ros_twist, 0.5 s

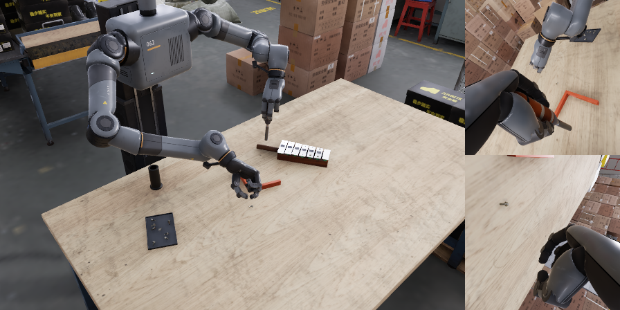R 658 -143 116, 69 -50 -52, 44 86 -25, 3, tips 17 33 108, 25 60 109, 6 44 75, -13 40 66. L 503 151 244, 0 0 -100, -50 87 0, 21, tips 16 -27 123, 25 -65 124, 6 -65 125, -14 -43 56. Base. Camera 1245 -891 991, -53 60 -59, 75 66 -1

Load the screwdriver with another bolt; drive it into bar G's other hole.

right_twist: {linear: {x: -0.025, y: 0.014, z: -0.014}, angular: {x: 0.75, y: 0.48, z: -0.56}}
right_gripper: {position: 0.003}
right_thumb: {thumb_x: 0.000, thumb_y: 0.000, thumb_z: 0.000}
right_index: {index_x: 0.000, index_y: 0.000, index_z: 0.000}
right_middle: {middle_x: 0.000, middle_y: 0.000, middle_z: 0.000}
right_ring: {ring_x: 0.000, ring_y: 0.000, ring_z: 0.000}
left_twist: {linear: {x: 0.000, y: 0.000, z: 0.000}, angular: {x: 0.00, y: 0.00, z: 0.00}}
left_gripper: {position: 0.006}
left_thumb: {thumb_x: 0.000, thumb_y: 0.000, thumb_z: 0.000}
left_index: {index_x: 0.000, index_y: 0.000, index_z: -0.002}
left_middle: {middle_x: 0.000, middle_y: 0.000, middle_z: 0.000}
left_ring: {ring_x: 0.000, ring_y: 0.000, ring_z: 0.000}
cmd_vel: {linear: {x: 0.000, y: 0.000}, angular: {z: 0.000}}
